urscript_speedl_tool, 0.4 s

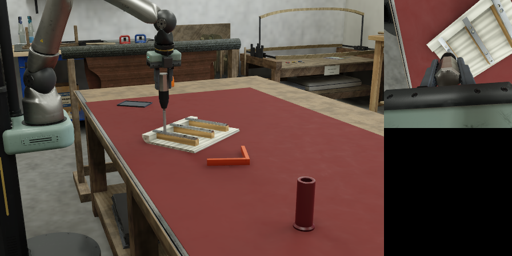R -106 290 1558, -7 98 16, 92 0 39, 33. Base. Camera 496, 0 28 96, 100 2 0

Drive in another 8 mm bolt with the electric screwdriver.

speedl(in_tool([0.000, 0.000, 0.000, 0.00, 0.00, 0.00]), a=5)
rq_move(255)
set_base([0.000, 0.000, 0.000])
